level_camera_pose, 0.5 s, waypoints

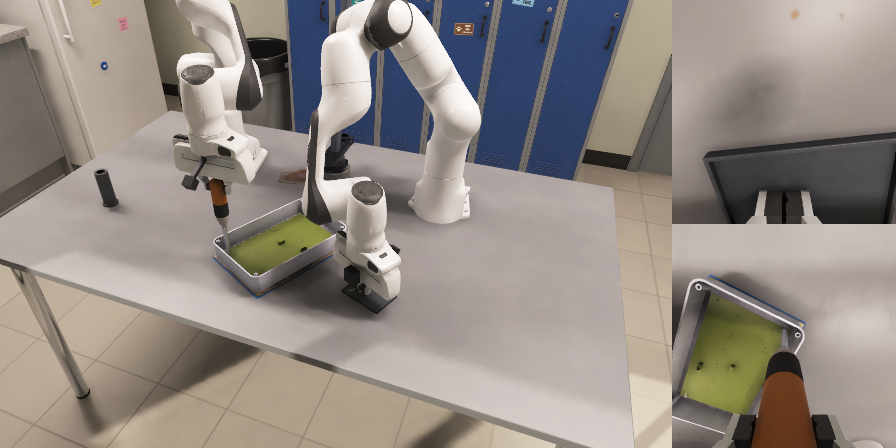R -290 650 1036, 0 100 1, -93 0 37, 36. L 64 865 911, 0 100 0, 64 0 -77, 3. Camera 880, 0 59 81, 100 1 0
R427663509500600501407500537036 L516716478500600500564500423003

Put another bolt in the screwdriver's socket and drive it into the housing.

R427663509500600500407500537000 L516710478496600499563502422000
